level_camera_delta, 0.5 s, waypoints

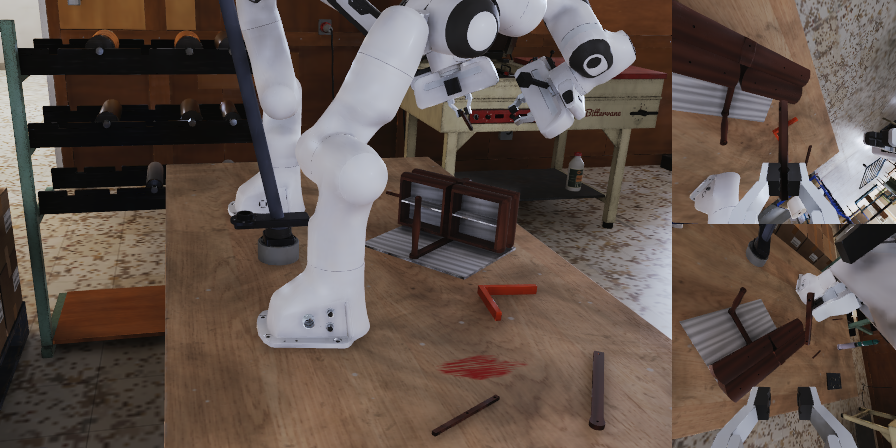R 438 316 1657, -75 61 26, -21 -58 79, 23. L 317 318 1693, 35 92 -20, 89 -39 -25, 6. Camera 674, 1 34 94, 100 -3 0

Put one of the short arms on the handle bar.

R443531541514496524500 L499496492502505498494
